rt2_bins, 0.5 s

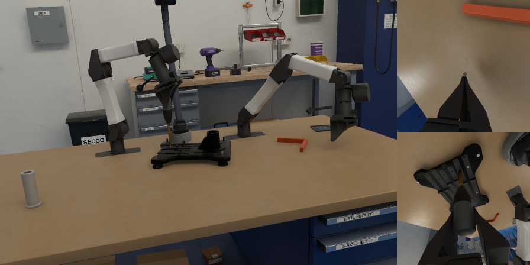R 188 -81 974, 20 34 -92, -87 50 -1, 37. L 432 534 813, 34 -19 -92, -72 58 -39, 1. Camera 1686 -300 1251, -94 22 -26, 24 97 -6

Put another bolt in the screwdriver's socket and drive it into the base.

0 128 128 128 128 128 128 162 165 50 139 97 127 132 255
